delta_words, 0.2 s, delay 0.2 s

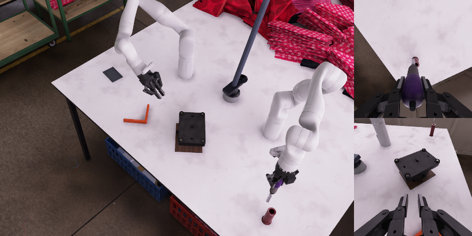R -47 1373 1267, 62 67 -41, -56 0 -83, 21. L 452 1257 685, 0 100 0, 96 0 28, 34. Camera 1573, 3 78 63, 100 -3 0

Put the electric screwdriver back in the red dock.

R right 0 L right 24 down 15 near 30 tipaway 0 close 14
